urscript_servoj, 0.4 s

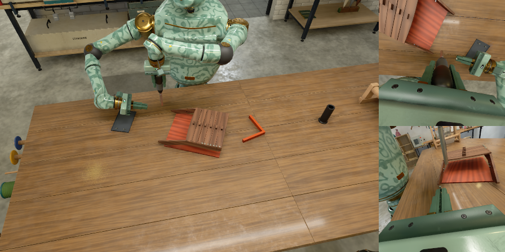R joints 65 64 -78 92 -47 79 -129, 441 -205 84, -17 95 -25, 99 17 -1, 2. L joints 113 -9 -80 74 142 -127 -43, 454 -113 256, 0 0 -100, 14 -99 0, 34. Torso joints 229. Base. Camera 1370 120 1068, -64 -6 -77, -10 99 0
servoj([1.1266, 1.1157, -1.3554, 1.6015, -0.8214, 1.3827, -2.2573]) # right
rq_move(250) # right
servoj([1.9723, -0.1553, -1.3882, 1.2940, 2.4815, -2.2115, -0.7440]) # left
rq_move(176) # left
set_torso([0.229])
set_base([0.000, 0.000, 0.0000])

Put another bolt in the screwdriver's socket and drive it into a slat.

servoj([1.0217, 1.0206, -1.3197, 1.5972, -0.7078, 1.3368, -2.3458]) # right
rq_move(244) # right
servoj([1.9785, -0.2535, -1.4048, 1.2750, 2.4571, -2.1520, -0.6714]) # left
rq_move(255) # left
set_base([0.000, 0.000, -0.0006])
